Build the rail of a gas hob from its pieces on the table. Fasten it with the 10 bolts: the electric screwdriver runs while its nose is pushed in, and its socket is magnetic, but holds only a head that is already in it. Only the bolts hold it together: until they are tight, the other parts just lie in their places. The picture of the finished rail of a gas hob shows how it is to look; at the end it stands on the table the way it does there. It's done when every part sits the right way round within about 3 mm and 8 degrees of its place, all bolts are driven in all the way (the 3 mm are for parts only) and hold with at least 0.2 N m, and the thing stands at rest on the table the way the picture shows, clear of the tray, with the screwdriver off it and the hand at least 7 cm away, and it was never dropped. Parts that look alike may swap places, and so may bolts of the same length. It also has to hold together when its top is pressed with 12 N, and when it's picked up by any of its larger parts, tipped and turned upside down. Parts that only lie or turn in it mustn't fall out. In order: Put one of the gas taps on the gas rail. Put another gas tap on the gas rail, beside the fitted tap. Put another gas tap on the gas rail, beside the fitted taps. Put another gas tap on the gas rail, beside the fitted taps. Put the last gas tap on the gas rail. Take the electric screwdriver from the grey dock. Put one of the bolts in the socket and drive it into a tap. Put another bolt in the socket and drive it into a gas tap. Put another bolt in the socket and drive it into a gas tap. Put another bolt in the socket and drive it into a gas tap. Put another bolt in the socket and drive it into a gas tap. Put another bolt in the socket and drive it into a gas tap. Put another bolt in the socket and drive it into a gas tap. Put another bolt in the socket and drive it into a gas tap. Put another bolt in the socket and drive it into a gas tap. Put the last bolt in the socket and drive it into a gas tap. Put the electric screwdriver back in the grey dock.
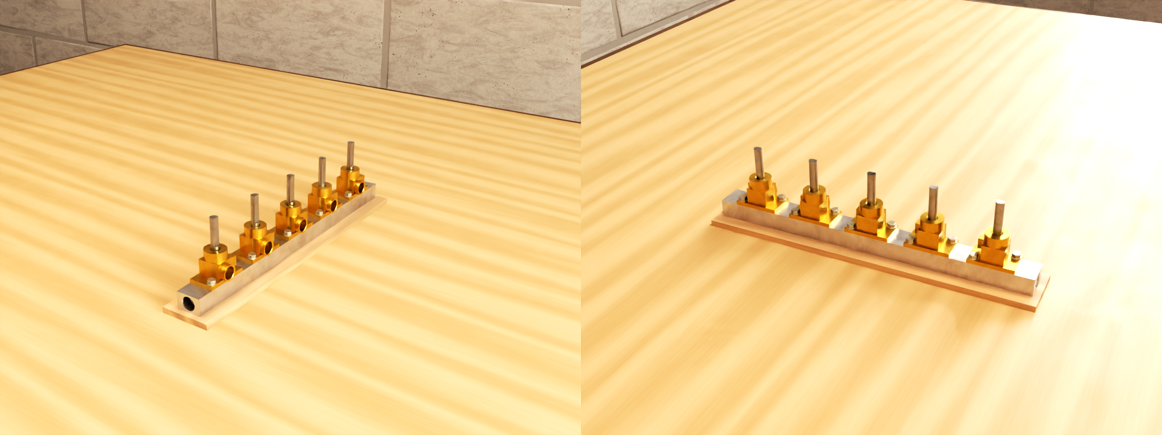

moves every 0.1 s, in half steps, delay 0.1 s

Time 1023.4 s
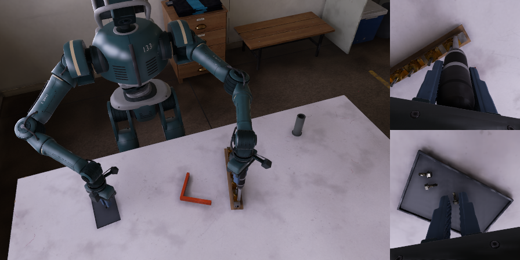C546 R396771418502600499590498456012e335696456 L531732418499600503433502426033e533678491

hold
hold
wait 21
R500502500
R500506500502502501500
R499510502
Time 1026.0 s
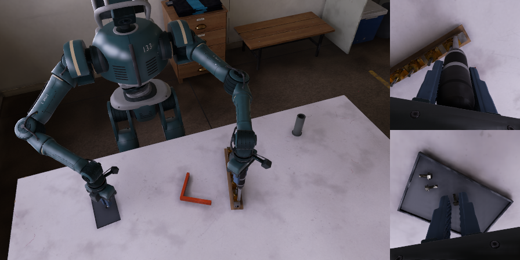C546 R396772418501600499590498456012e335696456 L531732418499600503433502426033e533678491

R501514502
R501516502500502500500
R502516501
R500512500
R501506498
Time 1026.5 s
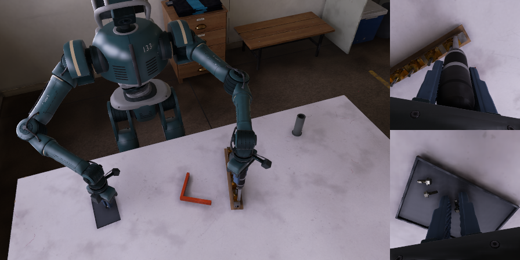C546 R396775419501600500589499455012e335698456 L531732418499600503433502426033e533678491

hold
R501502498 L500512500
R501502498500500500487
hold
hold
hold
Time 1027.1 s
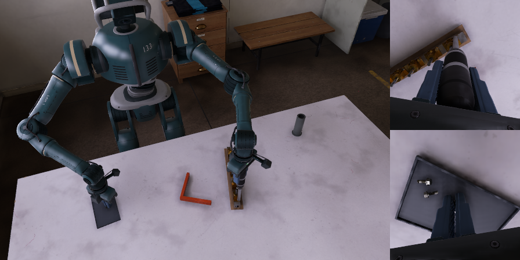C546 R396776419501600500589499455003e336698456 L531732418499600503433502426033e533678491

hold
hold
hold
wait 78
R502498501 L500510500
R502492501 L500502500
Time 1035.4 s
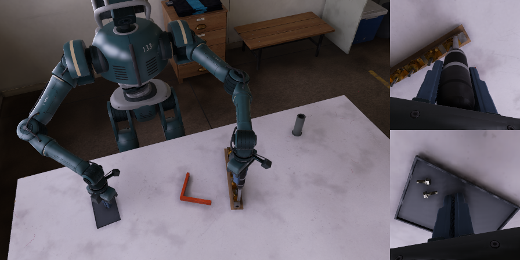C546 R396776419501600500589499455002e336698456 L531732418499600503433502426033e533678491

R504480499500498500500 L499486502
R510468501501490498500 L499468502
R517460505502478494500 L499446504
R526456510502460488500 L495428503
R538460513503444484500 L488432507499500502500
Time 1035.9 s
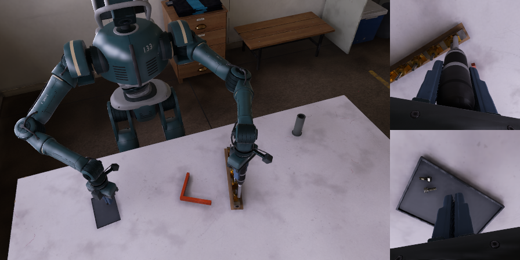C546 R400767420506600501596494471002e334695455 L531722419498600503433501426033e534673492

R549466519501432482500 L477442514498500508500
R556470523498426479500 L463456526493500515500
R556470523495424475500 L447470538492500520500
R555470525491424474500 L433482549491500524500
R553470524490426472500 L428486553489502528500
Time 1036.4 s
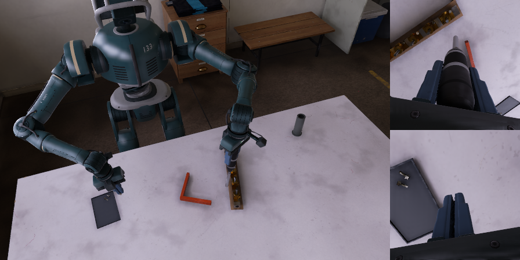C546 R415758425523597508589476538002e336693454 L519711427484599497434487426033e542674500

R555472527488426471500 L423486556489502530500
R555476527483426472500 L419484555489500530500
R555476527481426471500 L415484554489500530500
R553472526478428470500 L413482553489502530500
R553470524476430468500e510500495 L415482554489502530500
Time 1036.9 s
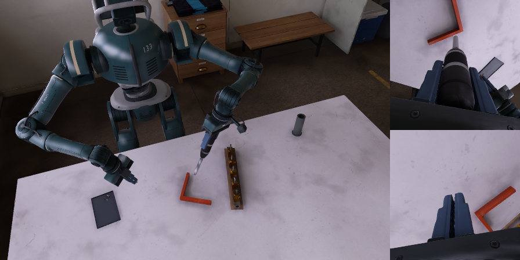C546 R431750432541590515535470589002e338694453 L496707441458590486440462430033e550681514

R555472525474432467500 L418482557489500530500
R555472525471434466500 L426486551492500527500
R555472525468438467500 L440492538494500521500
R551476524471446470500 L455498524493500515500
R544486520478460477500 L473502513495500509500
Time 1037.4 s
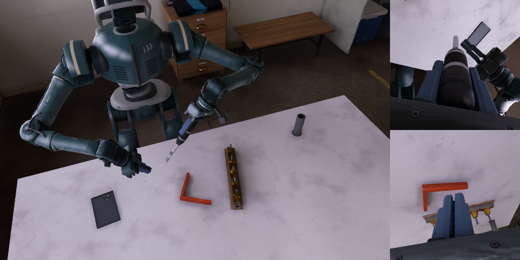C546 R446742439556580521471495596002e343696451 L478705453441578480450445434033e552686523

R534494512486474485500 L488504505
R521500506494486492500
R511502503
R504502501498500499500
hold
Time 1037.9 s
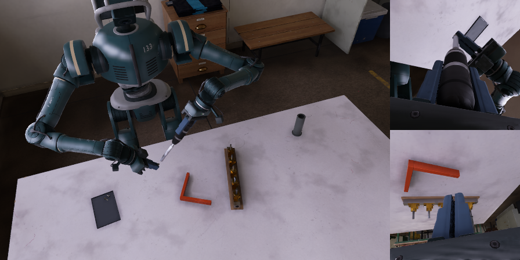C546 R452742441559578523459504591002e346698451 L477705454440577479451443434033e552686524

hold
hold
hold
L500498500499500502500
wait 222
R504496501
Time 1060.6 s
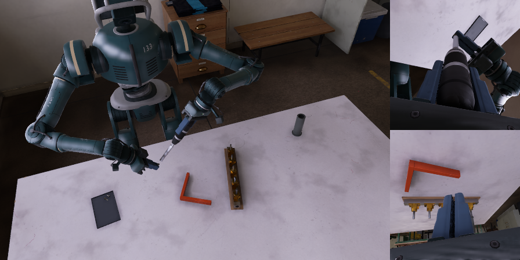C546 R452742441559578522459505591002e346698451 L477705454439576479451443434033e552686524

R508492502
R510486503
R510484503502500501500
R510486503
R508488502
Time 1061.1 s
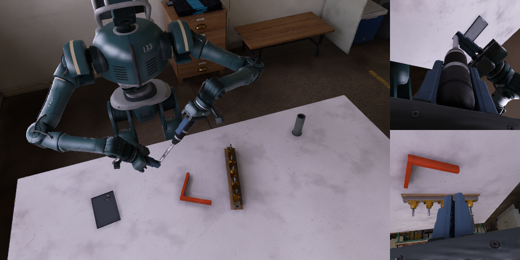C546 R454739442559578523459504591002e348697450 L477705454439576479451443434033e552686524

R507488504
R507488504
R509486505
R509486505
R509488505
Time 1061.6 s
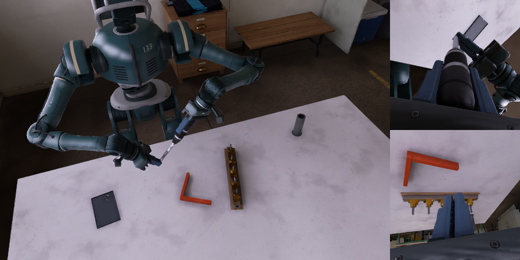C546 R455737442557579523460503592002e349696449 L477705454439576479451443434033e552686524

R509488505
hold
R505492504
hold
hold
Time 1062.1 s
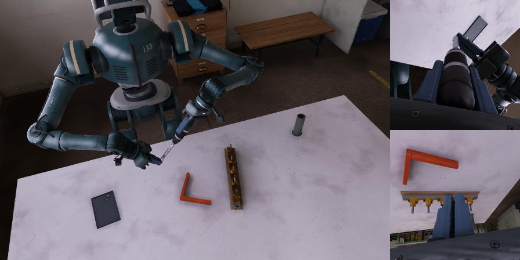C546 R455736442558579523460503592002e349696449 L477705454439576479451443434033e552686524

hold
hold
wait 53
R505496504499500498514 L500500500
R505496504499500498509
hold
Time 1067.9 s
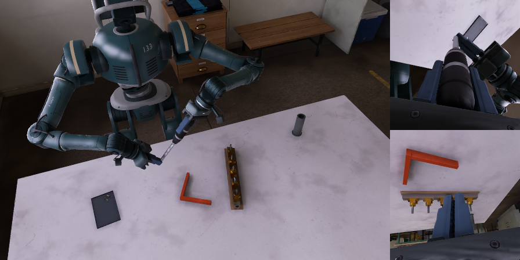C546 R456736443558579522460504591007e349696449 L478704454439577479451443434033e553686524

L495502503
hold
R501492498 L498498501
R497488497 L501496502502502501500
R481488492498498499500 L515494498503502497500
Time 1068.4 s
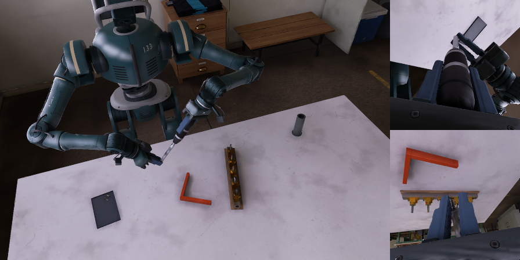C546 R455735442558578522460504591011e349696449 L478704454439577479451443434033e553686524

R462496488494494505510 L534490490505502491500
R444514485488488511500 L553492476507500483500
R430532481485484516500 L567502466509500476500
R421546476482482520500 L575512458511500470500
R416554475479478521500 L579514453512500468500
